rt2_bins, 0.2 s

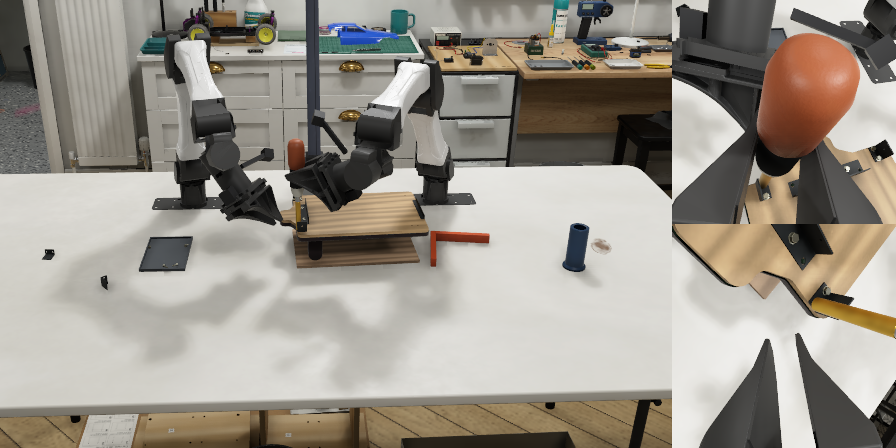R 374 -90 108, 23 55 -80, 33 73 60, 17. L 385 -51 213, -33 -82 -47, -93 37 1, 29. Camera 1876 -40 835, -90 5 -44, 5 100 0

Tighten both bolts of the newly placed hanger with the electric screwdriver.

0 128 128 128 128 128 128 197 129 128 126 128 128 128 190
